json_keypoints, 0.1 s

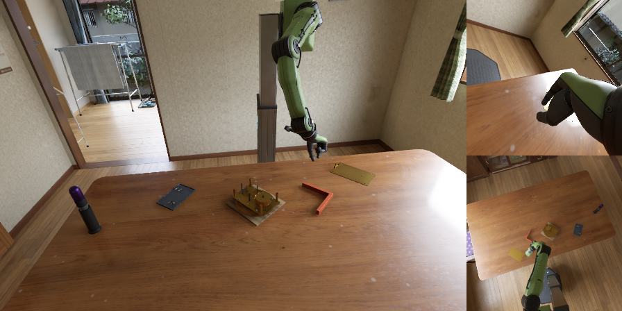R 84 -497 842, 10 -10 -99, 78 63 2, 8, tips 15 30 124, 15 63 125, 7 43 75, -10 40 66. Base. Camera -205 -1476 1440, -8 86 -51, 100 6 -6
{"arm": {"points": [72.5, -485.6, 961.3, 73.3, -505.8, 842.2, 95.0, -488.1, 842.7], "thumb": [15.1, 30.4, 124.3], "index": [15.1, 63.4, 125.2], "middle": [6.6, 43.3, 74.6], "ring": [-9.9, 40.0, 66.1]}, "base": [0.0, 0.0, 0.000]}

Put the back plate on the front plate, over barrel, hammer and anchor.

{"arm": {"points": [74.9, -484.6, 962.1, 75.8, -505.0, 843.0, 97.7, -487.2, 843.4], "thumb": [15.2, 30.3, 124.3], "index": [15.0, 63.2, 125.2], "middle": [6.6, 43.3, 74.7], "ring": [-9.9, 39.9, 65.7]}, "base": [0.0, 0.0, 0.117]}
